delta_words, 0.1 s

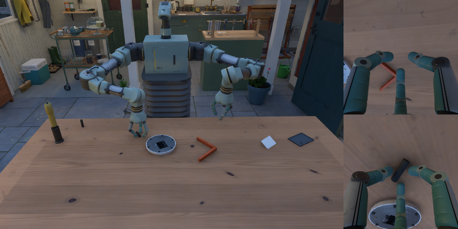R -191 768 1088, 0 100 0, 88 0 48, 34, tips 0 -25 147, 21 12 147, -21 13 147. L 252 648 1081, -7 99 13, 91 1 42, 33, tips 0 24 147, 21 -12 147, -21 -13 147. Base. Camera 1545, -1 51 86, 100 1 0

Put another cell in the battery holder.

R right 0 close 10t500506500i496498500m504497500 L right 0 open 1t500500500i500500500m500500500 B500500500
